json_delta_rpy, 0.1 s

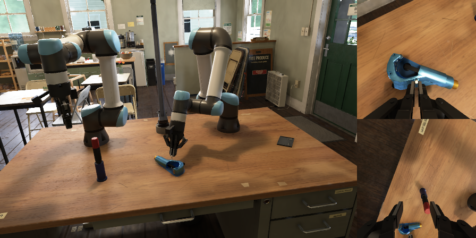R 553 -398 330, 1 0 -100, -91 -41 0, 54. L 417 16 75, 35 -24 -91, -57 -82 0, 6. Camera 1472 -83 659, -92 12 -37, 14 99 -4

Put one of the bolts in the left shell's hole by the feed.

{"left": {"position": {"x": -0.2, "y": 0.3, "z": -1.6}, "grip": 0.00}}
